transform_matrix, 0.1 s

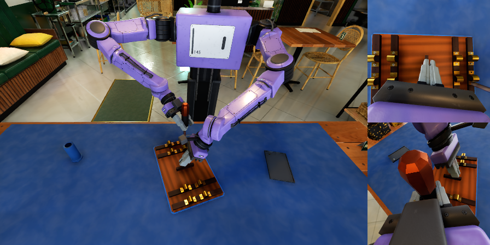R 451 -80 128, 54 65 -53, 77 -64 0, 35. L 588 -82 48, 13 -48 -87, -97 -25 0, 4. Base. Camera 989 -58 634, -74 -5 -68, -9 100 2
right matrix: 0.340 0.769 0.541 0.451 0.407 -0.639 0.653 -0.080 0.848 -0.001 -0.530 0.128; gripper: 0.035
left matrix: 0.221 -0.967 0.126 0.588 -0.837 -0.254 -0.484 -0.082 0.501 0.001 -0.866 0.048; gripper: 0.004
base: 0.000 0.000 0.000

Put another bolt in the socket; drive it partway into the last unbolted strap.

right matrix: 0.343 0.769 0.540 0.451 0.409 -0.639 0.651 -0.081 0.846 -0.003 -0.534 0.126; gripper: 0.026
left matrix: 0.221 -0.967 0.126 0.588 -0.837 -0.254 -0.484 -0.082 0.500 0.002 -0.866 0.047; gripper: 0.007
